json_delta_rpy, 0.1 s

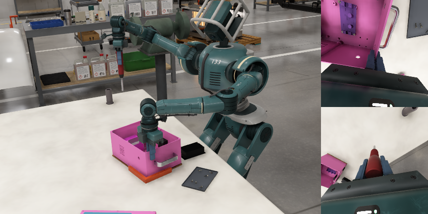R 416 -378 327, 2 0 -100, -56 -83 -1, 34. L 598 248 101, 0 -1 -100, -11 99 -1, 3. Base. Camera 1201 1392 833, -46 -80 -38, -86 51 -5

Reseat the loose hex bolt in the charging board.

{"right": {"grip": 0.00}, "left": {"grip": 0.17}}
